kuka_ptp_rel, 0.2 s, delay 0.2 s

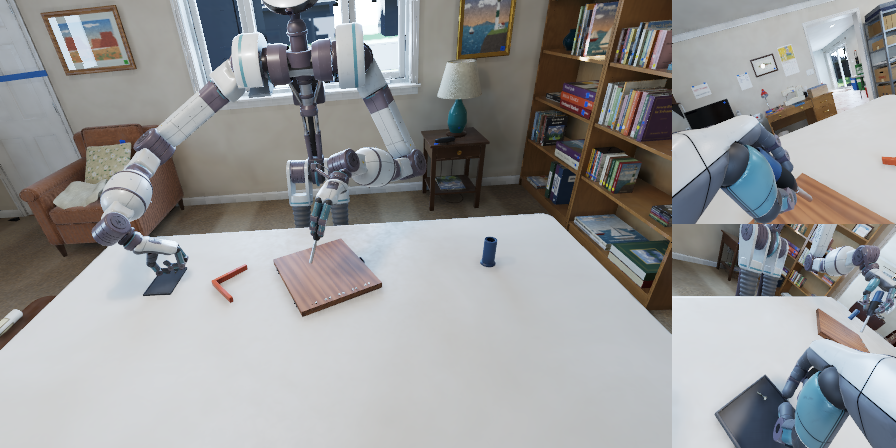R joints 34 57 -38 75 98 -87 -110, 520 -476 26, 0 0 -100, -36 93 0, 0, tips 24 43 133, 27 73 136, 8 54 93. L joints 7 26 -28 130 -2 -57 45, 541 58 178, 36 -29 -89, -92 2 -38, 21, tips 21 -36 153, 34 -79 154, 9 -78 154. Torso joints 563. Base. Camera 1546 199 760, -87 -7 -49, -4 100 -9

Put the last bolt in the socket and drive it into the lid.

L: GRIP(6.8)
